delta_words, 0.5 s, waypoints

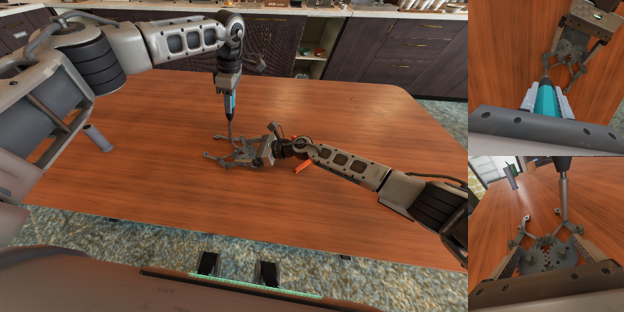R 37 453 381, -83 45 33, 37 0 93, 103. L -13 311 458, 0 100 1, -26 1 -96, 30. Base. Head 8 52. Camera 1246, 0 79 62, 100 0 0

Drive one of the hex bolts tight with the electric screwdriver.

R right 2 down 19 near 3 tipnear 1 tipright 2 L down 8 away 1 tipaway 0 close 10 B500500500 E500500
